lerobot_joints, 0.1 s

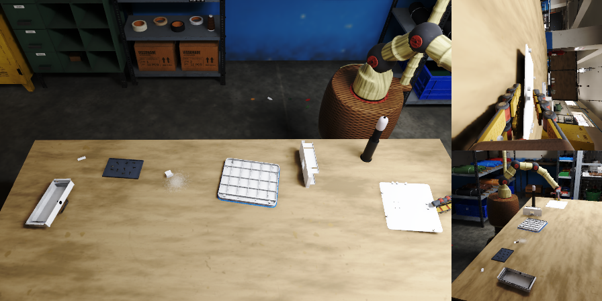R joints -31 39 48 51 -66 91 52, 674 88 788, 21 -94 -25, 3 -25 97, 23. Torso joints 68. Base. Camera 1380 -694 1893, -66 0 -75, 0 100 0
{"j1.pos": -30.8, "j2.pos": 39.4, "j3.pos": 47.6, "j4.pos": 50.9, "j5.pos": -66.3, "j6.pos": 90.7, "j7.pos": 52.3, "grip.pos": 18, "t1.pos": 67.6, "forward.pos": 0.0, "left.pos": 0.0, "turn_left.pos": 0.0}

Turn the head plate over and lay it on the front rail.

{"j1.pos": -30.7, "j2.pos": 39.4, "j3.pos": 47.9, "j4.pos": 51.1, "j5.pos": -67.2, "j6.pos": 90.9, "j7.pos": 52.8, "grip.pos": 18, "t1.pos": 67.6, "forward.pos": 0.0, "left.pos": 0.0, "turn_left.pos": 0.0}
